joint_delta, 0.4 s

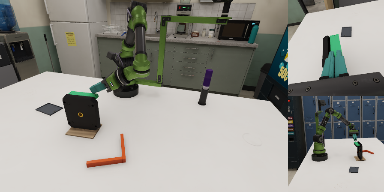R joints -47 28 -21 105 -77 98 -78, 373 14 193, 8 -88 -47, -100 -9 0, 5. Camera 877 353 468, -86 -22 -47, -26 96 3

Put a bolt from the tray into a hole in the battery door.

R500502502502502498505499
